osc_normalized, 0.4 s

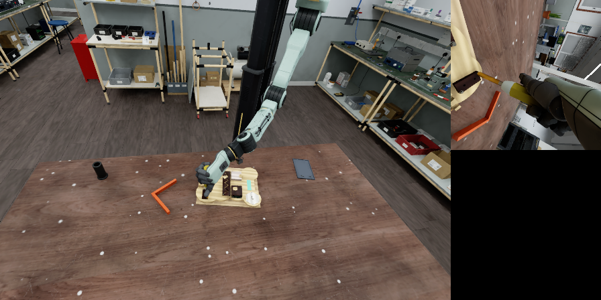R 34 -808 926, -82 -41 -41, 48 -87 -8, 0, tips 80 114 95, 28 40 84, 6 38 69, -16 37 60. Base. Camera 407 -1215 1592, -37 64 -68, 82 57 9

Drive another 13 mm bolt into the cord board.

[0.003, -0.001, -0.003, 0.000, 0.000, 0.000, 1.00, 0.000, 0.000, 0.000, 0.000, 0.000, 0.000, 0.000, 0.000, 0.000, 0.000, 0.000, 0.000, 0.000, 0.000, 0.000]
